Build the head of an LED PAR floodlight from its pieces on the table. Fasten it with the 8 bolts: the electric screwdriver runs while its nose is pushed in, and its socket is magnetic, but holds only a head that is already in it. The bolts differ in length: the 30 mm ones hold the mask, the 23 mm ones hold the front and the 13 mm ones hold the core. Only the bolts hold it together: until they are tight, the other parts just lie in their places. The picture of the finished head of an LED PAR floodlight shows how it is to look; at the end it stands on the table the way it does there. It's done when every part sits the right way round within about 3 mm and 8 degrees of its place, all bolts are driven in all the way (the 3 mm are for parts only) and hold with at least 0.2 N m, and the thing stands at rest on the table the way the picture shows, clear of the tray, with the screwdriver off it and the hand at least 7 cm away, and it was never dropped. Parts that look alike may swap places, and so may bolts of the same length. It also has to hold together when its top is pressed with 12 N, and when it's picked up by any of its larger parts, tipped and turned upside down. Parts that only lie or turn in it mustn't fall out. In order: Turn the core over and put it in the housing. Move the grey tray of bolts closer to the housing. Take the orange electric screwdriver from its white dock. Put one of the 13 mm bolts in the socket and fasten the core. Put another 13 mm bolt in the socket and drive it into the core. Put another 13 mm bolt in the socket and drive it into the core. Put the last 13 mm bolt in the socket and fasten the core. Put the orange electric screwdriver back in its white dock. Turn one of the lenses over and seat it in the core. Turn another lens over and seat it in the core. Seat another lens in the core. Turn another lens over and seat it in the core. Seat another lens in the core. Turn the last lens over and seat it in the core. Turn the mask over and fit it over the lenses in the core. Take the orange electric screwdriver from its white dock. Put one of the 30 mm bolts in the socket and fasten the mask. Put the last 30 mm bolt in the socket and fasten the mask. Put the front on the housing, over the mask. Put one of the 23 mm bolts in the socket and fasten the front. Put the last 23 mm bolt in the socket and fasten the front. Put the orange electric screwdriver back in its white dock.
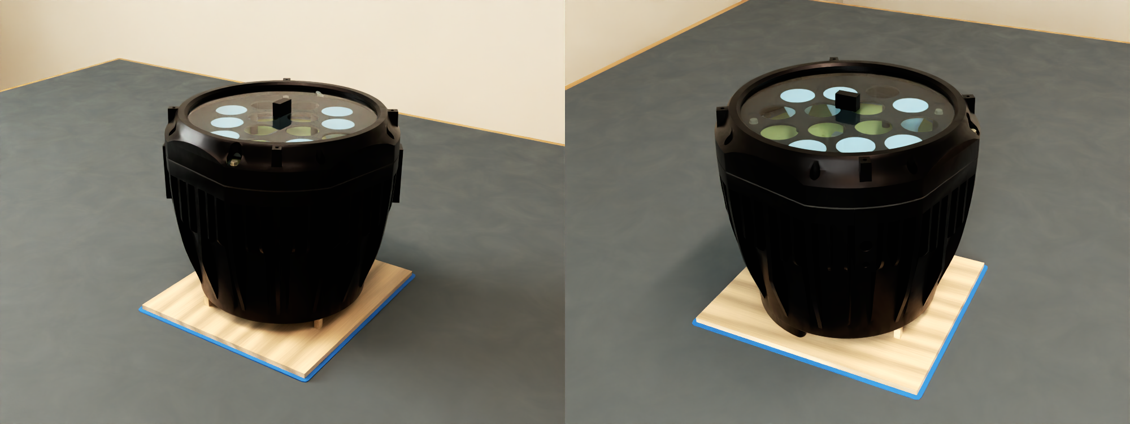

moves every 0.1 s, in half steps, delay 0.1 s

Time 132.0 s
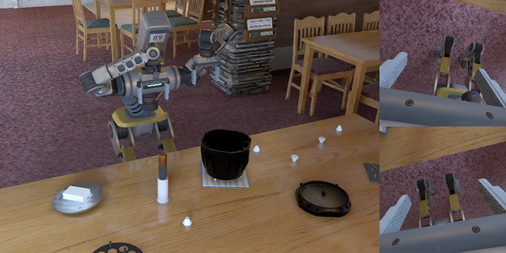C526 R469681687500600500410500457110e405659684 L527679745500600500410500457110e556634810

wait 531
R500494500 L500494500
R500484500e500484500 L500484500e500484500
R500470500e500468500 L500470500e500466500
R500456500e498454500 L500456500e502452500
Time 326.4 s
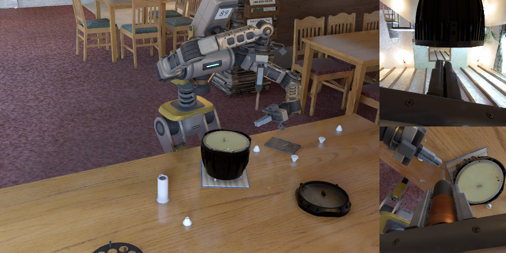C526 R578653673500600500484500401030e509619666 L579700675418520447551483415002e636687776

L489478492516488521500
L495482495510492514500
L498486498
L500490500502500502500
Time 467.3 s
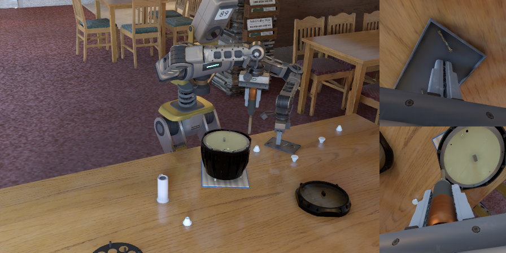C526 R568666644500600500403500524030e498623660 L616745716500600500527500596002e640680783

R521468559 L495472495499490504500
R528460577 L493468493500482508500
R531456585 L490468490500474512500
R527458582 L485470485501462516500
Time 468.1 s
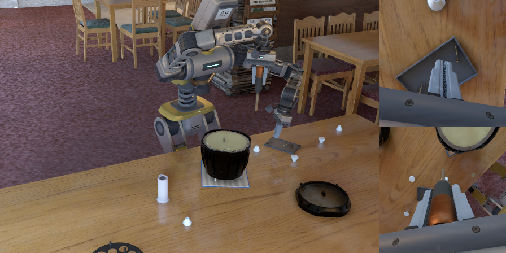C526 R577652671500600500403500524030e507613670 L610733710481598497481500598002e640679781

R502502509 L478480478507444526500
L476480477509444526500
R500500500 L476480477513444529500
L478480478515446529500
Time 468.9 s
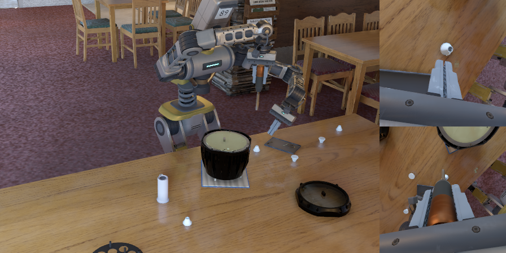C526 R578653673501600500403501523030e507612670 L600725700449585485422462551002e639681780

L480478478523452531500
L480478478524452533500
L480478478526454533500
L478478478528454534500
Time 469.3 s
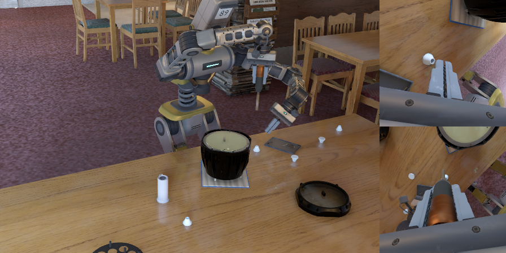C526 R578653673501600500403501523030e507612670 L596720695437574478423438513002e638683779

L478478478528456534500
L480478478530458534500e500502498
L480478478530458536500
L482480476532460536500
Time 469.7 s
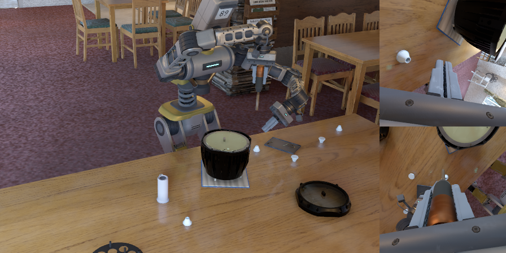C526 R578653673501600500403501523030e507612670 L591715691427562472443422474002e638684778

L482480478534462537500
L482480478533464539500
L481480480533464539500
L482478478535466539500
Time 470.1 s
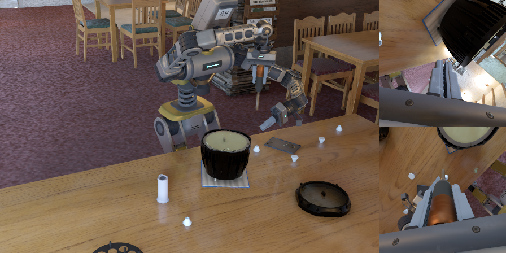C526 R578653673501600500403501523030e507613670 L587711686421549464478421442002e637686777

L480476478535468539500
L482478478535470541500e498502498
L484480479537470542500
L484480479537472542500
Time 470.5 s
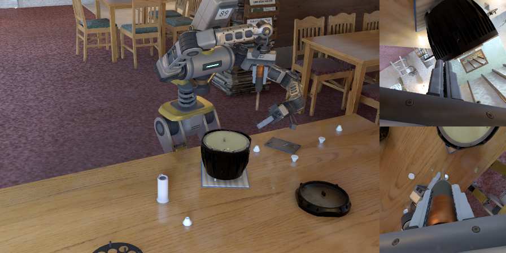C526 R578653673501600500403501523030e507613670 L583706681417535456516439422002e636688777

L482480478537474544500
L484478479537476544500
L487478481535478541500
L489476484530482536500
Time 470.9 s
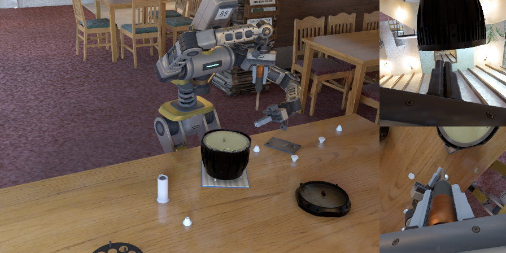C526 R578653673501600500403501523030e507613670 L580702676417522448546473415002e635689776

L490476486525486531500
L494478491518490522500
L495480495512492514500
L498486498
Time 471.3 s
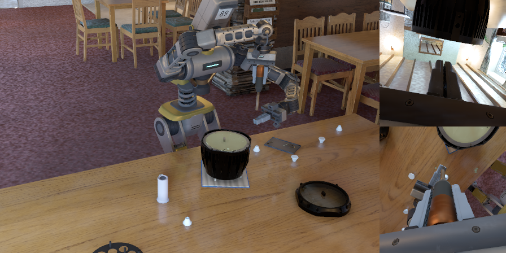C526 R578653673501600500403501523030e507613670 L578696674419514443557499418002e635689776

L498492498
L500496498500500500500
L500498500
hold
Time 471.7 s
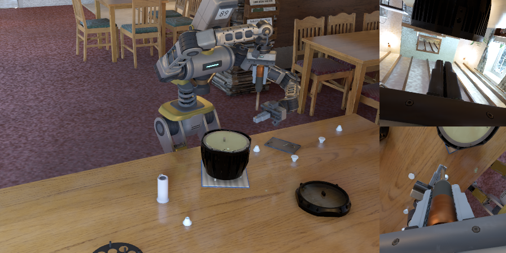C526 R578653673501600500403501523030e507613670 L578695673419514443558500418002e635688776

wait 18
L500500500500500500509
hold
hold
hold
L500500500500500500509
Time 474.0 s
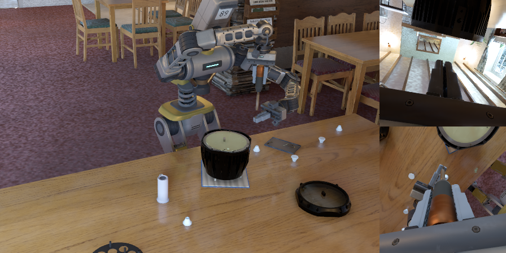C526 R578653673501600500403501523030e507613670 L578695673419514443558500418003e636688776

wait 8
R498502500
R498518500
R498538500e497522481
R498538500
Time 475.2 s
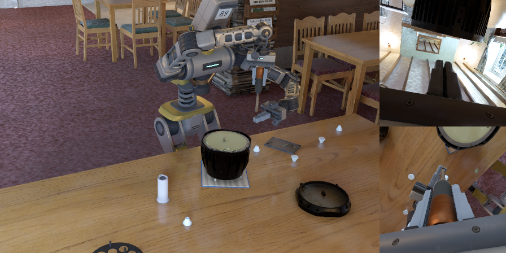C526 R578656673501600500403501523030e507613670 L578695673419514443558500418003e636688776

R498520500
hold
hold
hold
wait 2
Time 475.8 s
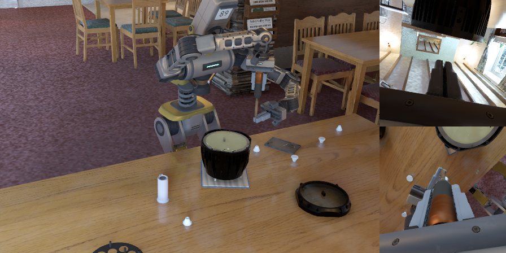C526 R577660673501600500403501523030e506616667 L578695673419514443558500418003e636689776

R500500500
R500502500
R500504500
R500504500
R500504500
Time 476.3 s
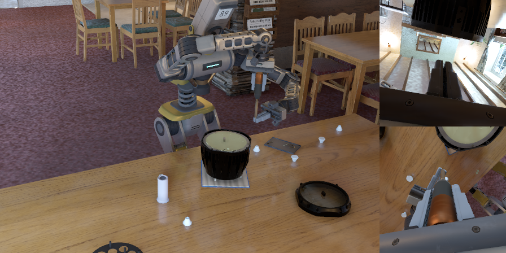C526 R578661673501600500403501523030e506616667 L578695673419514443558500418003e636689776

R502504500
R500502500500496500500
R500502502500490500500
R500502500500478500500
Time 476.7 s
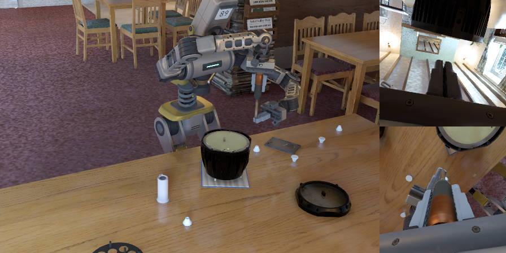C526 R578661673501600500402501520030e506617666 L578695673419514443558500418003e636689776

R500502500500466500500
R500502500500458500500 L500496500
R500500500500452500500
R500500500500450500500
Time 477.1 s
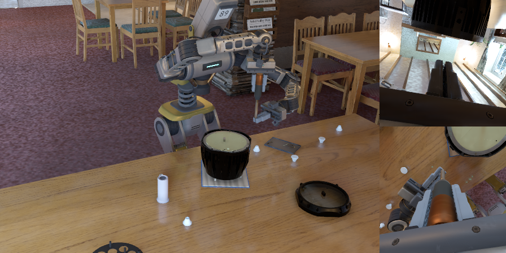C526 R578662673501600500400501494030e507618665 L578695673419515443558500418003e636688776

R500502500500450500500
R500502500500450500500
R500500500500450500500
R500500500500450500500e501504496
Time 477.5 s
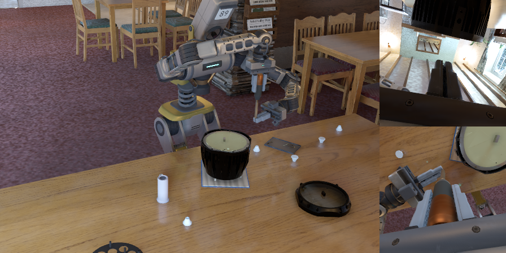C526 R578662673501600500409501458030e507621664 L578695673419515443558500419002e636688776

R500500500500450500500
R500500500500448500500
R500502500500448500500
R500502500500450500500
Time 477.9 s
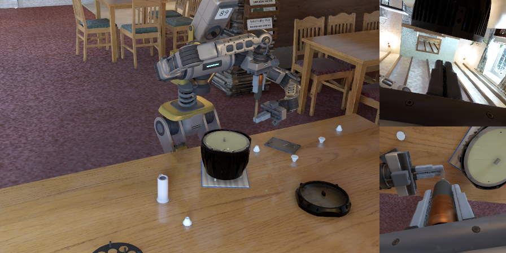C526 R578662673501600500432501426030e508623663 L578695673419514443558500419003e636688776

R500500500500450500500
R500500500500450500500e502504500
R500500500500450500500
R500500502500458500500
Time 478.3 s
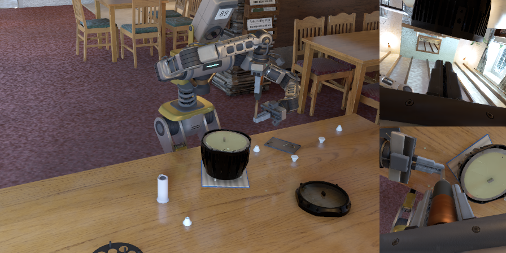C526 R578662673500600501464501407030e508625662 L578695673419514443558500419003e636688776

R500498502500468500500
R500498500500480500500
hold
hold
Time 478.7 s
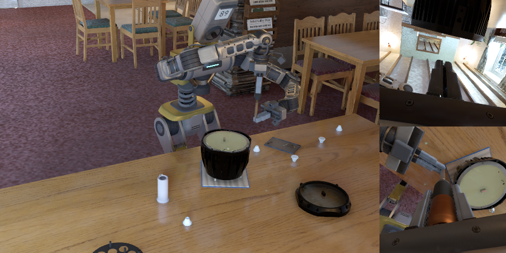C526 R578662673501600501484501401030e509626662 L578695673419514443558500419002e636688776

hold
hold
hold
hold
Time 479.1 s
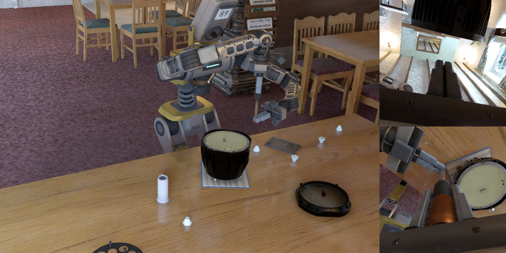C526 R578662673500600501484501401030e509626662 L578695673419514443558500418002e636688776

L500502500500500500514
L500502500500500500508e502494500
hold
hold
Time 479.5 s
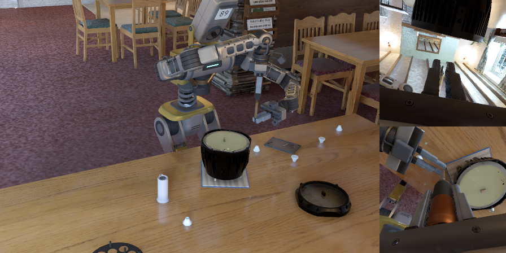C526 R578662673500600501484501401030e509626662 L578695673419514443558500418010e636688776

hold
hold
hold
hold
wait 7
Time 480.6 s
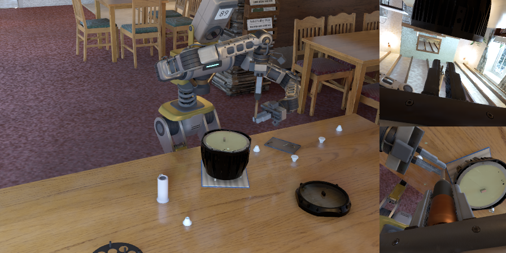C526 R578662673500600501484501401030e509626662 L578695673419514443558500419010e636688776

hold
R498494500
R498488500 L502498502
R496486499 L507498505
R488486498 L515496509
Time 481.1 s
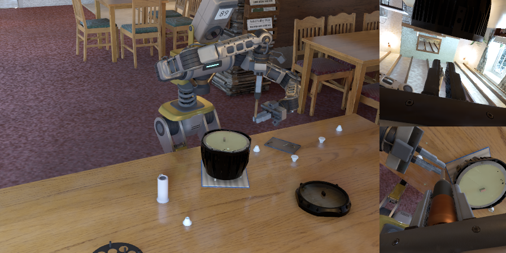C526 R578660673500600501484501401030e509625662 L578695674419514443558500418010e636688776

R477488492 L520498514
R458494484 L524496523499504496504
R439502478 L531496532498510489500
R424506471e421496479 L537496540497516481500
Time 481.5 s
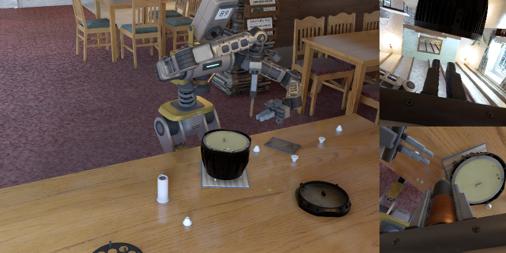C526 R569659670501600500484500401030e500626659 L584694679418517445555497417014e637686780

R413506467e407490485 L539496550495522473500
R407506466 L542496559492530466500
R405510466 L543496561491536460500
R405514466e408522493 L545498563492538456500
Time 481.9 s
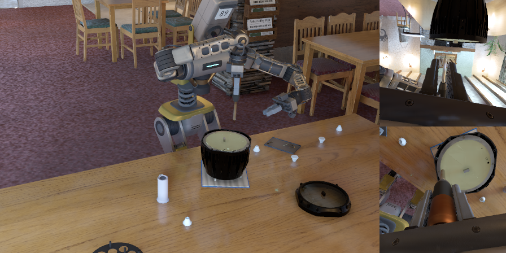C526 R552661664501600500484500401030e485626656 L592693689415532459538484409014e640681783

R404512468 L549498564492540454500
R412510471 L551498565493542452500e509454504
R424514473 L551496565491542451500
R441516479 L553496565491542451500
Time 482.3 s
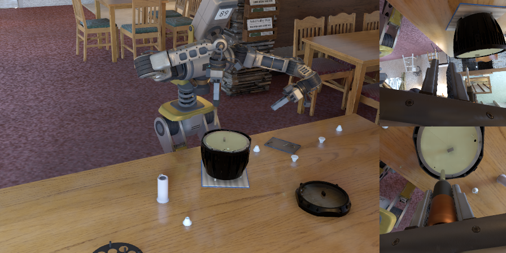C526 R530665656501600500484501401030e461633655 L604693704423562482497469405014e642670785

R460514486 L557498566493540452500
R477510492 L559496564493540452500
R489508496 L557496564490542453500
R496506499 L558496562490542453500
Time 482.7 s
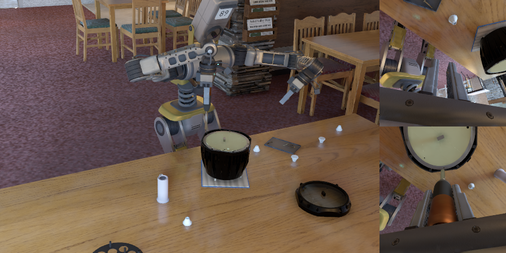C526 R524667654501600501484501401030e456636656 L615692717443582496463470412014e643665788

L560494562493540452500
L558492562493540452500
L554492557492538456500
L550492550493534460500
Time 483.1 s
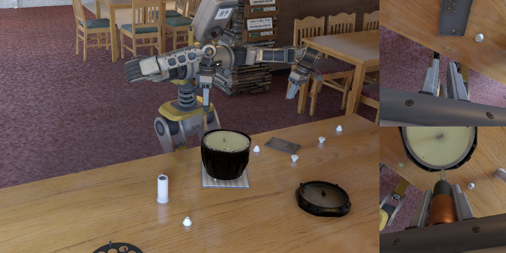C526 R524668654500600501484501401030e455636656 L629690731479598502428486432014e643660799

L541492540494528466500
L531494528497520475500
L521496518499514486500
L510498510500508492500
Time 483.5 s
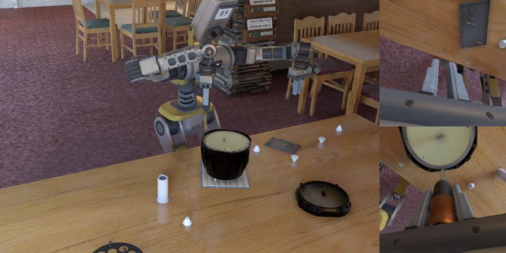C526 R524668654500600501484501401030e455636656 L636689738498600501416499446014e642658805

hold
hold
hold
L500500500
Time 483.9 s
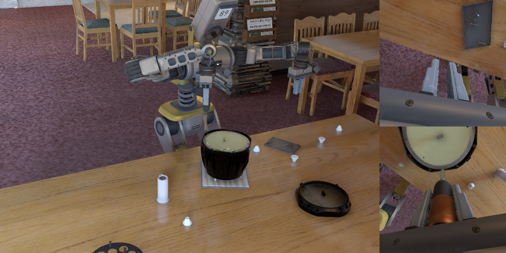C526 R524668654500600500484501401030e455636656 L636689738500600501416500447014e642658806

hold
hold
hold
hold
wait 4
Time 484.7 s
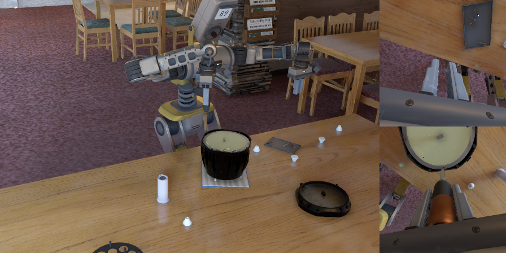C526 R524668654500600500484501401030e455636656 L636689738500600501416500446014e642658806

hold
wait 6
R500500500
R500504498
R500510498
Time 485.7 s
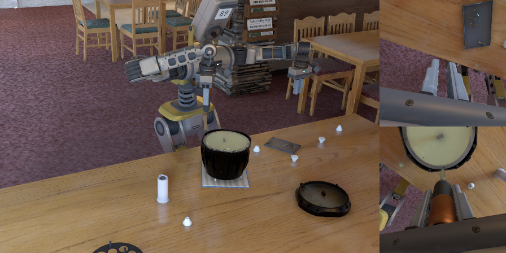C526 R524668654500600500484501401030e455636656 L636689738500600501416500446014e642658806

R500516498
R500520500
R500518500
R500512500
